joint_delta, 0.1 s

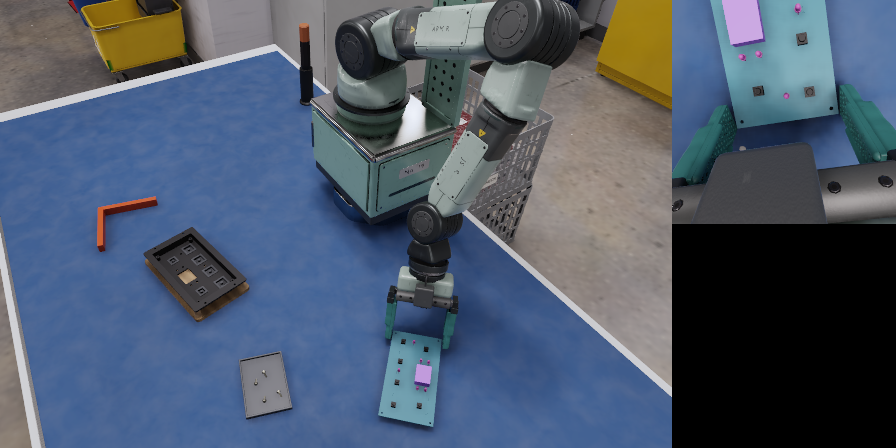R joints -98 62 -26 125 -15 -25 57, 158 382 780, 29 32 -90, 73 -68 -1, 94. Camera 575 795 1602, -37 -62 -69, -86 51 0

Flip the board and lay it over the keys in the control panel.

R500505500499503497500500
